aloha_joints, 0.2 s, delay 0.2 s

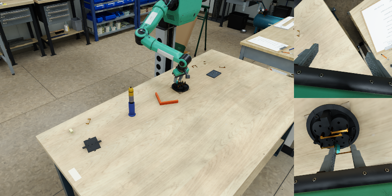R joints 34 65 -47 84 -98 95 25, 478 -515 73, -32 13 -94, -23 -97 -6, 35. L joints 106 60 -87 109 103 -103 5, 527 324 437, -1 0 -100, 70 71 0, 110. Torso joints 697. Base. Camera 1373 -1678 960, -59 56 -59, 69 73 0
[1.848, 1.052, -1.516, 1.894, 1.797, -1.802, 0.093, 1.00, 0.592, 1.128, -0.817, 1.471, -1.718, 1.659, 0.436, 0.32, 0.697, 0.000, 0.000, 0.000]

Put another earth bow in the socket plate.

[1.849, 1.052, -1.516, 1.894, 1.797, -1.802, 0.093, 1.00, 0.592, 1.124, -0.822, 1.470, -1.731, 1.657, 0.442, 0.24, 0.697, 0.000, 0.000, 0.000]
